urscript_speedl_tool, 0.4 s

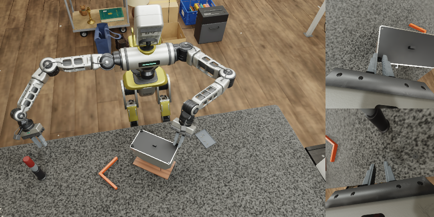R -626 1217 670, 34 89 -31, -94 33 -9, 25. L 101 1093 616, -25 86 -43, -87 0 50, 14. Base. Camera 1316, 2 79 61, 100 -3 0

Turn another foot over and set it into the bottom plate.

speedl(in_tool([0.007, 0.163, 0.007, -0.46, 0.29, -0.41]), a=5) # right
rq_move(198) # right
speedl(in_tool([0.000, 0.000, 0.000, 0.00, 0.00, 0.00]), a=5) # left
rq_move(231) # left
set_base([0.000, 0.000, 0.000])
